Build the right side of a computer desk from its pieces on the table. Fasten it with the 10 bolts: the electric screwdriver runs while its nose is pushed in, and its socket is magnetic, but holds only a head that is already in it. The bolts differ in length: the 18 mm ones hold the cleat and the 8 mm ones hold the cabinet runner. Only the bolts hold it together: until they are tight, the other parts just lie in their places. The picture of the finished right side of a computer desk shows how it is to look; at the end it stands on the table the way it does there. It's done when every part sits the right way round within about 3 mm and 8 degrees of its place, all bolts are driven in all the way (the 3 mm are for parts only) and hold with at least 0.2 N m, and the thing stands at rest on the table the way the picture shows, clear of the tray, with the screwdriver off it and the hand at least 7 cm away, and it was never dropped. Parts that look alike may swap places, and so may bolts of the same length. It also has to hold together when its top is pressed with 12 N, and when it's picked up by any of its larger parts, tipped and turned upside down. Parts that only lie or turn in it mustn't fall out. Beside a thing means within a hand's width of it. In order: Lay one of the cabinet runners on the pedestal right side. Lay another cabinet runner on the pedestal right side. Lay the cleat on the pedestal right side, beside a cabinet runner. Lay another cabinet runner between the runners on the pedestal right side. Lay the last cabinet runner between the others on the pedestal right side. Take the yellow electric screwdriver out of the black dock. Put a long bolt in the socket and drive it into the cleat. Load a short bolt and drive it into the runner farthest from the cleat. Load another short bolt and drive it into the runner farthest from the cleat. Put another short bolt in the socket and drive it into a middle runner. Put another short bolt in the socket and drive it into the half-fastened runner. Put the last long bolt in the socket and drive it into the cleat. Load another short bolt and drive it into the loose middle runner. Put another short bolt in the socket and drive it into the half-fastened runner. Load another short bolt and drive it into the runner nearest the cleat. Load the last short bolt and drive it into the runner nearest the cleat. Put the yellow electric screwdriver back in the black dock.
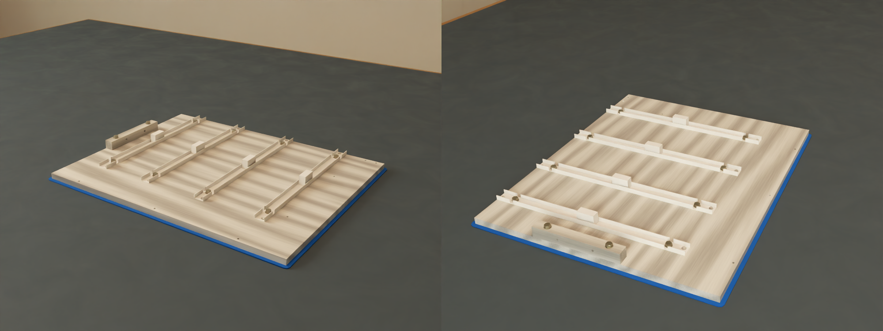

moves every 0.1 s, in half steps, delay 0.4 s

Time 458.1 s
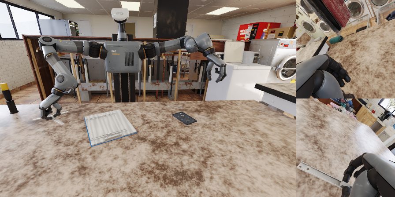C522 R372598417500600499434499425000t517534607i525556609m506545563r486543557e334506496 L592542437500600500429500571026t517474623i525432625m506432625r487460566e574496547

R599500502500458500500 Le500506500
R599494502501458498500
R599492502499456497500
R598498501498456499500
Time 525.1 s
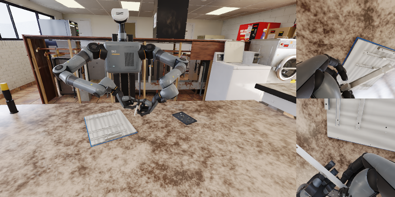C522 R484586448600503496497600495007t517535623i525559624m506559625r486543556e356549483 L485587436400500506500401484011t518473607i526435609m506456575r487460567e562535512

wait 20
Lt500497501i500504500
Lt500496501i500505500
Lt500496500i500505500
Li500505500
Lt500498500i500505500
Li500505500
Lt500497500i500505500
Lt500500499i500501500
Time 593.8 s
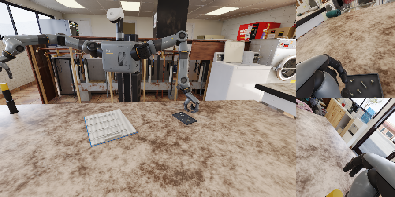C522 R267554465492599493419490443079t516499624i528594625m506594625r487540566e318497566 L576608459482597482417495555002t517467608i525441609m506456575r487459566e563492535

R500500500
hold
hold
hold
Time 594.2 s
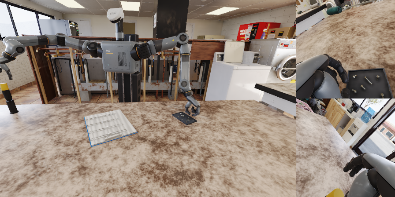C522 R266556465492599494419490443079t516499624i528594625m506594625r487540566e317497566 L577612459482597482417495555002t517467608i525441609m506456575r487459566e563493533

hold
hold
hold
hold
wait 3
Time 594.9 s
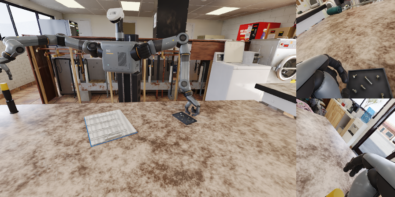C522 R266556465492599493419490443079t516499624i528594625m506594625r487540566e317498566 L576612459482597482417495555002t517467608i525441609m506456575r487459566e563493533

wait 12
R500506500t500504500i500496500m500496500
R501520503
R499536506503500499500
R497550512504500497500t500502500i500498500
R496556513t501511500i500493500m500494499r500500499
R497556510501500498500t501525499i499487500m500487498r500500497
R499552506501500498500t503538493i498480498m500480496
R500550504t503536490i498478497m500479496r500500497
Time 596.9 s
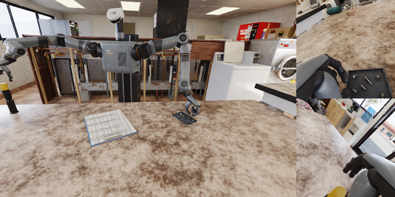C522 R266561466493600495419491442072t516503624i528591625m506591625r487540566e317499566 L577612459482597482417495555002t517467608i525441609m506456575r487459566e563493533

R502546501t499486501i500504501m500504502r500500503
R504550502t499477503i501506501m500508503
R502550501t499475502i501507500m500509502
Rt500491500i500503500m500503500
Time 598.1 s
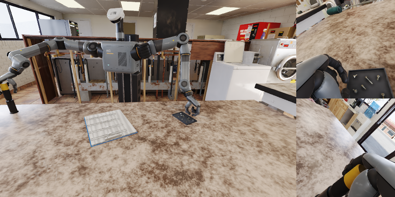C522 R267580468494600495419492442053t517512624i527581625m506581625r487540567e316504564 L577613460482597482417495555002t517467608i525441609m506456575r487459566e563493533

hold
hold
hold
hold
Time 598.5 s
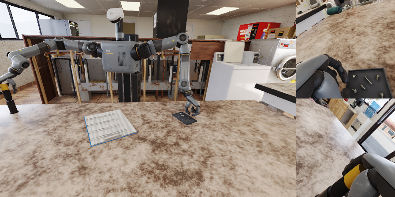C522 R266580468494600495419493442053t517512624i527581625m506581625r487540567e316504564 L577613460482597482417495555002t517467608i525441609m506456575r487459566e563493533

hold
hold
hold
hold
hold
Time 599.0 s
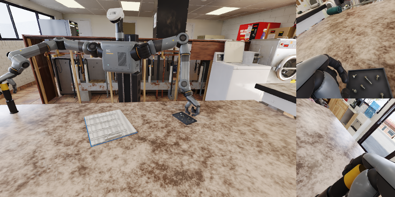C522 R266580468494600495419493442053t517512624i527581625m506581625r487540567e316504564 L576613459482597482417495555002t517467608i525441609m506456575r487459566e563493533

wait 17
R501504498
R501508498
R499508497
R498508499
R500508500
R500508500
R500506500
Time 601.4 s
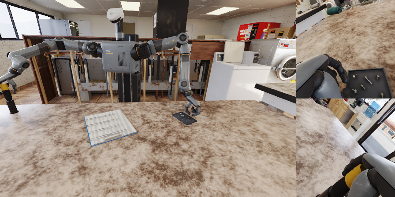C522 R267581468494600495419493442053t517512624i527581625m506581625r487540567e316505563 L576613459482597482417495555002t517467608i525441609m506456575r487459566e563493533

R500508500
R500510500
R500500500
hold
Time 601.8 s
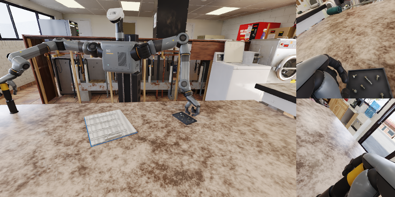C522 R266583468494600495419492442053t517512624i527581625m506581625r487540567e316506563 L576613460482597482417495555002t517467608i525441609m506456575r487459566e563493533

hold
hold
hold
hold
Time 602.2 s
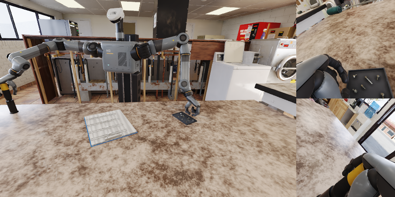C522 R266583468494600495419492442053t517512624i527581625m506581625r487540567e316506563 L577613460482597482417495555002t517467608i525441609m506456575r487459566e563493533

Rt500502500i500498500m500498500
Rt500505500i500495500m500495500
Rm500495500
Rt500504500i500495500m500495500
Rt500501500i500499500m500499500
Rt500511498i500495499m500496498r500500498
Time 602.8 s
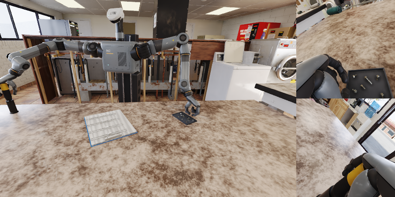C522 R266583467494600495419492442049t517514624i526579625m506579625r487540567e316506563 L576613459482597482417495555002t517467608i525441609m506456575r487459566e563493533

Rt501521495i499491498m500491497r500500497
Rt502522495i499490498m500491497r500500497
Rt500498501i500501501m500501501r500500502
Rt501510499i500495500m500495500r500500501
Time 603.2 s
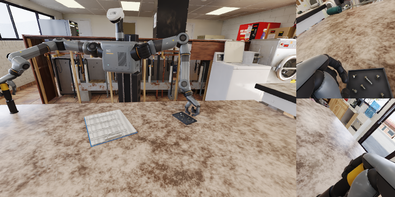C522 R266583467494600495419492442041t517517624i526575625m506575624r487540567e316506563 L576613459482597482417495555002t517467608i525441609m506456575r487459566e563493533

Rt502522493i499489497m500489497r500501498
Rt503533487i499483495m500484494r500500497
Rr500500497
Rt504534486i499482495m500482494r500500497
hold
Rr500500497
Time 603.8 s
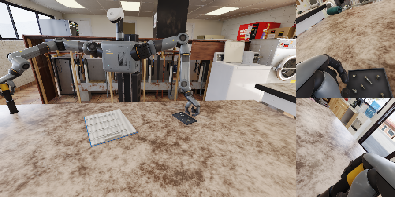C522 R266583468494600496419493442028t517527623i526570624m506571624r487541564e316506563 L577613460482597482417495555002t517467608i525441609m506456575r487459566e563493533

hold
Rr500501497
Rm500482493
hold
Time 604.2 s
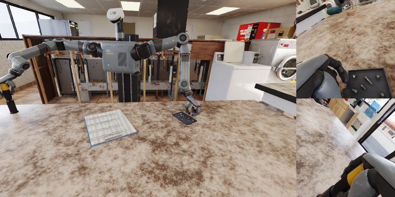C522 R267583468494600496419493442027t517527623i526570624m506571624r487541560e316506563 L577613460482597482417495555002t517467608i525441609m506456575r487459566e563493533

Rr500501499
hold
R498496499t505534486
R500486500
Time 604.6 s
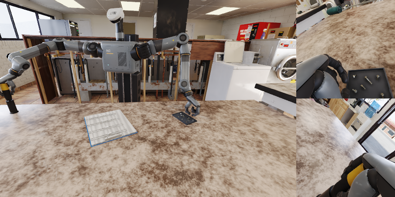C522 R267583468494600496419493442027t517527623i526570624m506571624r487542557e316506563 L577613460482597482417495555002t517467608i525441609m506456575r487459566e563493533

R498472499
R497458501498500499500
R499446502
R502440501
R502436501
R499432502
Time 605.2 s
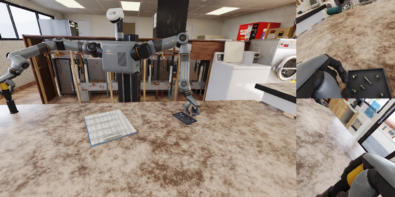C522 R266579467494600496419493442027t517527623i526570624m506571624r486542556e316504564 L576612459482597482417495555002t517467608i525441609m506456575r487459566e563493533

R497428501
R501432503
R504438502
R503454499
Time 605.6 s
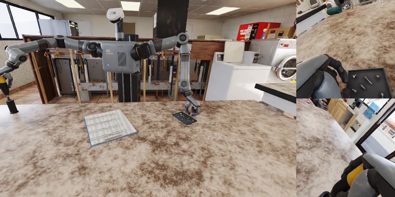C522 R266567468495600495418493443027t517527623i526570624m506571624r486542556e317499566 L576613459482597482417495555002t517467608i525441609m506456575r487459566e563493533

R500472500
R500486500
hold
hold
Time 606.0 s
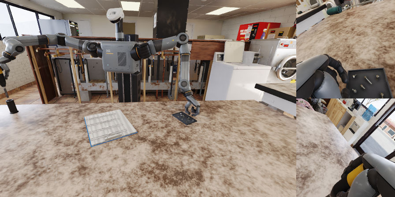C522 R266553468495600495419493442027t517527623i526570624m506571624r486542556e318496568 L576613459482597482417495555002t517467608i525441609m506456575r487459566e563493533

hold
hold
hold
hold
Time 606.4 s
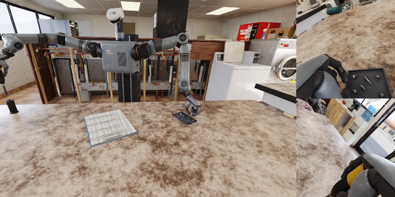C522 R266551468495600495419493442027t517527623i526570624m506571624r486542556e318496568 L576613459482597482417495555002t517467608i525441609m506456575r487459566e563493533

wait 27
Rt506534486
hold
hold
hold
Rt503534485
hold
Rt503534486
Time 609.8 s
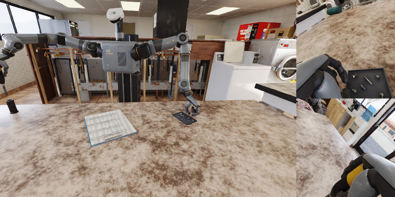C522 R266551468495600495419493442027t518527623i526570624m506570624r486542556e318496568 L576613459482597482417495555002t517467608i525441609m506456575r487459566e563493533

hold
hold
hold
hold
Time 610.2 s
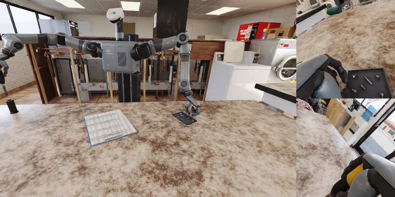C522 R266551468495600495419493442027t518527623i526570624m506570624r486542556e318496568 L576613459482597482417495555002t517467608i525441609m506456575r487459566e563493533

hold
Rm500482492
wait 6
Rt503534486
hold
hold
Ri499483496
hold
hold
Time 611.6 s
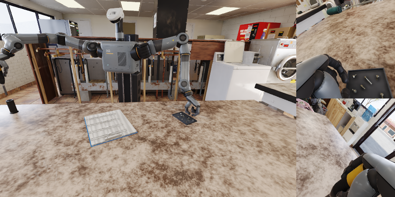C522 R266551468495600495419493442027t517527623i526570624m506570624r486542556e318496568 L576613459482597482417495555002t517467608i525441609m506456575r487459566e563493533

Ri499483495
hold
hold
hold
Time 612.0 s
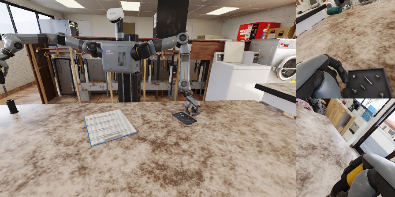C522 R266551468495600495419493442027t517527623i526570625m506570624r486542556e318496568 L576613459482597482417495555002t517467608i525441609m506456575r487459566e563493533

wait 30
L500490500
L500476500
L496458503501498498500
L489444508504498497500
L470460521512494493500
L449490535520488487500
L449524535520488487500
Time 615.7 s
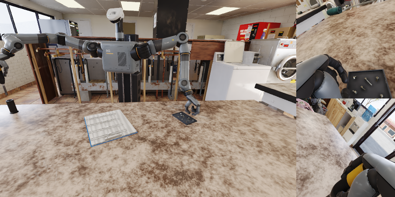C522 R266551468495600495419493442027t517527623i526570625m506570624r486542556e318496568 L576609459483597482416495555002t517467608i525441609m506456575r487459566e562490536

L467546526513492491500
L484548514506496496500
L495536506503498499500
L501520503
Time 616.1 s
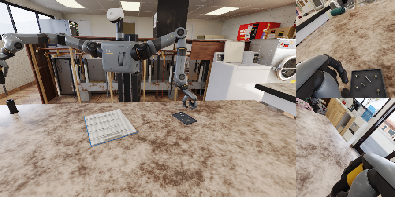C522 R266551468495600495419493442027t517527623i526570625m506570624r486542556e318496568 L569603465490599491413495549002t517467608i525441609m506456575r487459566e560485535

hold
hold
hold
hold
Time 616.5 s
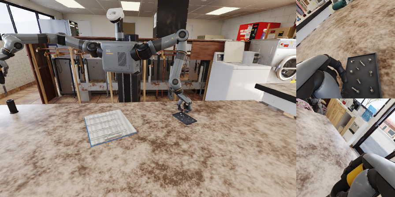C522 R266551468495600495419493442027t517527623i526570625m506570624r486542556e318496568 L565611468493600496411496546002t517467608i525441609m506456575r487459566e562488529

hold
hold
hold
hold
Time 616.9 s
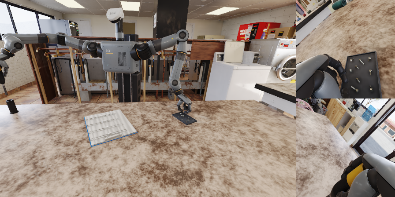C522 R266551468495600495419493442027t517527623i526570625m506570624r486542556e318496568 L565612468493600496411496546002t517467608i525441609m506456575r487459566e562488528

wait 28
L498504499
L495516493499504502500
L492526489499506502500
L495526493
L499520497500502500500
hold
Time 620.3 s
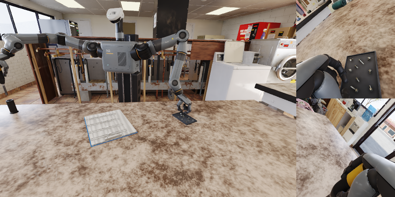C522 R266551468495600495419493442027t517527623i526570625m506570624r486542556e318496568 L565613468493600496411496546002t517467608i525441609m506456575r487459566e562489527

hold
hold
hold
hold
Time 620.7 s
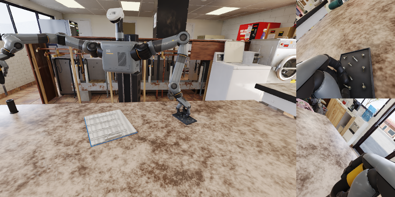C522 R266551468495600495419493442027t517527623i526570625m506570624r486542556e318496568 L564618466492600496413495549002t517467608i525441609m506456575r487459566e563492522

L500502500
L500502500
L503504499
L502500501
Lt501500500
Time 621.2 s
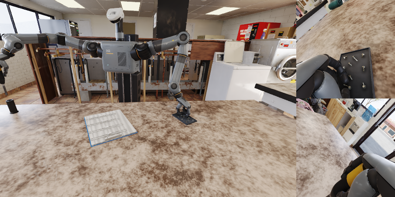C522 R266551468495600495419493442027t517527623i526570625m506570624r486542556e318496568 L564618466492600496413495549002t517467608i525441609m506456575r487459566e563492522

hold
hold
L500500500
hold
hold
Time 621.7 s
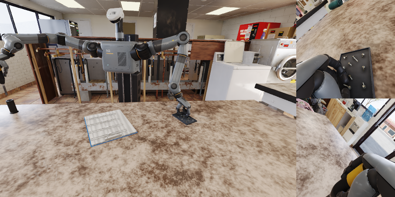C522 R266551468495600495419493442027t517527623i526570625m506570624r486542556e318496568 L564618466492600496413495549002t518467608i525441609m506456575r487459566e563492522

L503502499
L503504499
hold
L500500500t499500500
Li500499501
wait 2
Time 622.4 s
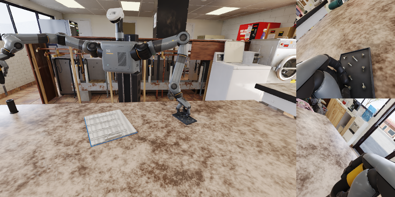C522 R266551468495600495419493442027t517527623i526570625m506570624r486542556e318496568 L564618466492600496413495549002t518467608i525441608m506456575r487459566e563492521

hold
hold
Ri499483495
Ri499483495
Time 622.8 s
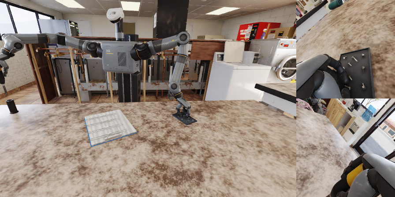C522 R266551468495600495419493442027t517527623i526570625m506570624r486542556e318496568 L564618466492600496413495549002t517467608i525441609m506456575r487459566e563492522

Rt505534486i499483495m500481492
Ri499483495
Ri499483495
Rt504534486i499483495
Ri499483495 Li500499501
Ri499483495
Ri499483495
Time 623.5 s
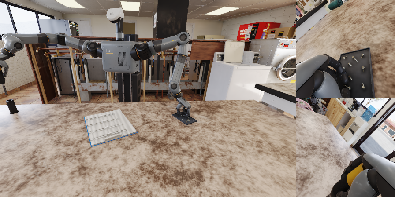C522 R266551468495600495419493442027t518527623i526570625m506570624r486542556e318496568 L564618466492600496413495549002t517467608i525441609m506456575r487459566e563492522

Ri499483495
Ri499483495 Lt500495500i499505500
Ri499483495 L500504500
Ri499483495 Li499505500
Ri499483495 L500504500t500496500i499505500
Ri499483495 L502504501
Ri499483495 Lt500497500
Ri499483495 Lt501500499i500501499m500500499
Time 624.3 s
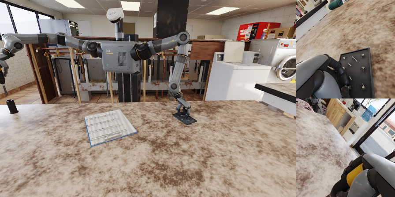C522 R266551468495600495419493442027t518527623i526570625m506570624r486542556e318496568 L564618466492600496413496549000t517463608i525446609m506456575r487459566e563492521

Rt503534486i499483495 Lt501500499m500500497r500500498
Ri499483495 Lr500500497
Ri499483495 Lm500500497
Ri499483495 L499504502m500500497r500500497
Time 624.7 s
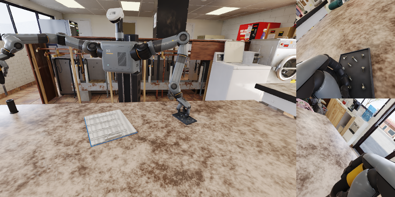C522 R266551468495600495419493442027t518527623i526570625m506570624r486542556e318496568 L564618466492600496413496549000t517460607i524449609m506456575r487459566e563492521

Ri499483495
Ri499483495 Lm500500498
Ri499483495
Ri499483495
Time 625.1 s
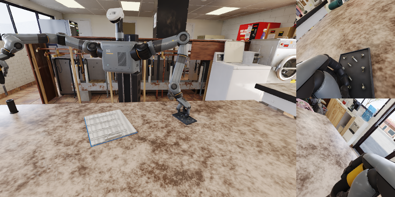C522 R266551468495600495419493442027t517527623i526570625m506570624r486542556e318496568 L564618466493600496413496549000t517461607i524449608m506456571r487459563e563492521

Ri499483495
Ri499483495
Ri499483495
Ri499483495
Ri499483495
Rt505534486i499483495
Ri499483495
Ri499483495
Ri499483495
Rt504534486i499483495
Ri499483495
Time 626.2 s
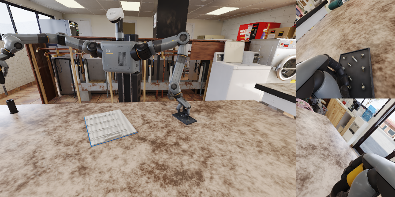C522 R266551468495600495419493442027t517527623i526570625m506570624r486542556e318496568 L564618466493600496413496549000t517461607i524449608m506456569r487459562e563492521

Ri499483495
Ri499483495
Ri499483495
Ri499483495
Ri499483495
Ri499483495
Ri499483495
Ri499483495
Ri499483495
Ri499483495
Ri499483495 Li500502499
Ri499483495
Ri499483495
Ri499483495
Ri499483495
Ri499483495
Ri499483495
Ri499483495
Ri499483495
Ri499483495
Ri499483495
Ri499483495
Ri499483495
Ri499483495
Ri499483495
Ri499483495
Ri499483495
Ri499483495
Ri499483495
Ri499483495
Rt503534486i499483495
Ri499483495
Ri499483495
R504496500i499483495 L501502503
R517496497498498499500i499483495 L502494501
